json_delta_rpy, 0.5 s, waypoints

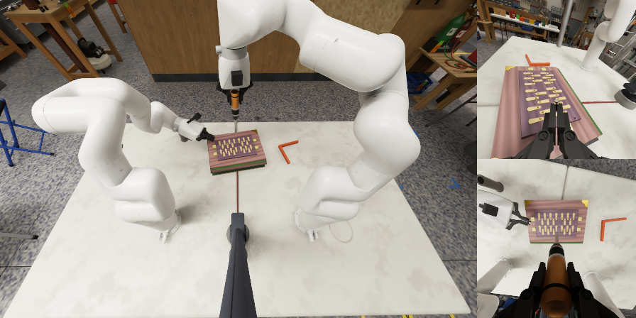R 422 6 411, 0 0 -100, 17 -98 0, 31. L 441 140 160, -25 -92 -30, -96 18 23, 2. Camera -91 -1 794, 53 -1 -85, -1 -100 0

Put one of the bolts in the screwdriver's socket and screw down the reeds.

{"right": {"position": {"x": 9.6, "y": 33.5, "z": -6.2}, "rotation": {"roll": 0.0, "pitch": 0.9, "yaw": -0.1}, "grip": 0.00}, "left": {"position": {"x": -3.1, "y": -75.0, "z": -5.3}, "rotation": {"roll": -12.4, "pitch": -10.6, "yaw": -1.7}, "grip": 0.00}}
